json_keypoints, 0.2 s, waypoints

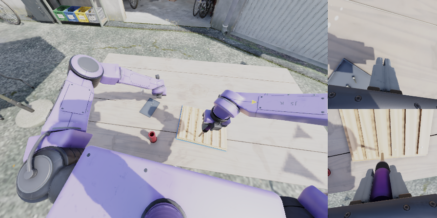R 355 -151 961, 0 0 -100, 7 -100 0, 30. L 606 153 814, 41 5 -91, 15 -99 1, 3. Base. Camera 116 14 1470, 49 11 -86, 22 -97 0
{"right": {"points": [354.7, -150.8, 1081.1, 352.8, -126.0, 961.0, 356.3, -176.1, 961.2]}, "left": {"points": [556.5, 147.4, 923.1, 607.3, 142.1, 813.9, 603.9, 164.7, 813.6]}, "base": [0.0, 0.0, 0.000]}

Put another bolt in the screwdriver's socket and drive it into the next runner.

{"right": {"points": [354.9, -150.4, 1082.0, 353.0, -130.4, 962.0, 355.9, -171.0, 962.1]}, "left": {"points": [554.1, 166.6, 928.2, 575.2, 166.5, 809.3, 557.3, 185.7, 809.1]}, "base": [0.1, 0.1, 0.001]}
